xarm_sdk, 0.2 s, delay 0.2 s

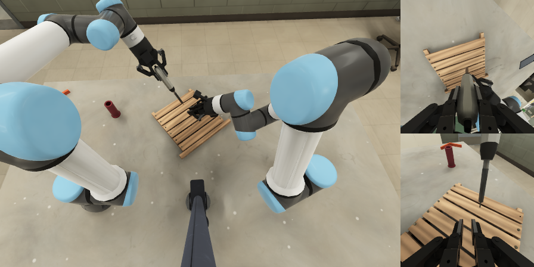R 399 6 103, 30 71 -64, 92 -38 0, 15. L 492 132 249, -21 -43 -88, 41 -85 32, 27. Camera -97 -3 844, 45 -2 -89, -5 -100 0
right.set_servo_cartesian([399.3, 5.8, 102.7, 179.6, -50.3, 67.8])
right.set_gripper_position(149)
left.set_servo_cartesian([491.9, 132.0, 249.0, 159.9, 20.8, 18.2])
left.set_gripper_position(265)

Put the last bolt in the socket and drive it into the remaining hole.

right.set_servo_cartesian([386.2, 6.2, 97.5, 179.6, -50.3, 67.9])
left.set_servo_cartesian([552.9, 47.5, 261.7, 174.6, 9.2, 21.1])
left.set_gripper_position(167)
